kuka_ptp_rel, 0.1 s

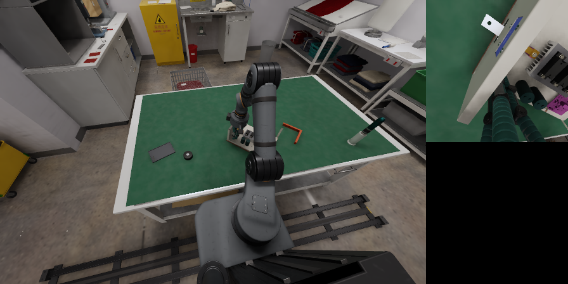R joints 27 -19 39 113 -5 32 -48, 551 -116 36, 2 2 -100, 48 -88 -1, 6. Torso joints 700. Base. Camera 12 153 766, 58 -13 -80, -22 -98 0

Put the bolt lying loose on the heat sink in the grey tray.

PTP_REL {A1 0.01, A2 -0.01, A3 0.19, A4 0.05, A5 0.10, A6 -0.28, A7 0.05}
GRIP(7.8)
